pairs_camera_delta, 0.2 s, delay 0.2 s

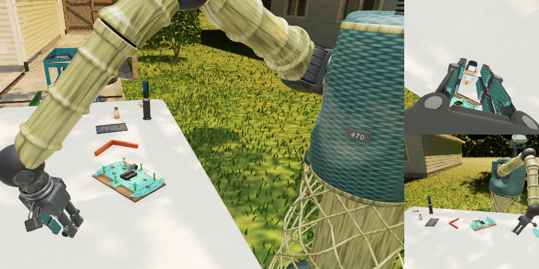R -340 224 767, 8 71 70, -97 -11 22, 33. Base. Camera 599, 3 -92 -40

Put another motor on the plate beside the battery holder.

position x=+23 y=-10 z=+5 rotation rx=+3.3 ry=-12.6 rz=-10.6 grip=-19 | base forward=+0 left=+0 turn_left=+0.0
